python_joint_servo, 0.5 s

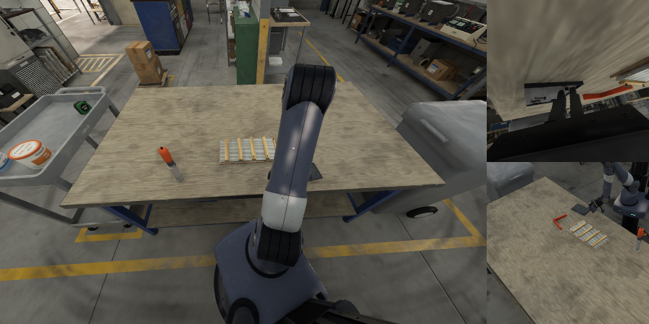R joints 36 45 130 -148 46 -3, 318 -296 21, 31 -70 -64, 91 40 0, 10. Torso joints 430. Base. Camera 8 121 688, 55 -25 -80, -42 -91 0
arm.servo_j([0.634, 0.791, 2.271, -2.583, 0.803, -0.057])
arm.gripper.move(0.010)
torso.move(0.430)
base.move(0.000, 0.000, 0.000)

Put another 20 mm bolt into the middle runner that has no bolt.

arm.servo_j([0.633, 0.810, 2.268, -2.589, 0.816, -0.046])
arm.gripper.move(0.000)
